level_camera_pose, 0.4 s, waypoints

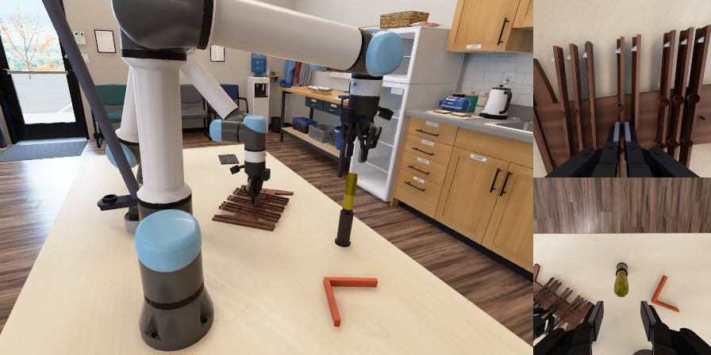R 250 227 777, 0 100 0, 38 0 -93, 50. L -30 479 991, 0 100 0, 40 0 92, 4. Camera 521, 1 37 93, 100 -3 0
R562557444500600500538500407050 L492620498500600500540500592004

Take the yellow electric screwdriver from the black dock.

R563562445 L492616498500600500540500592018
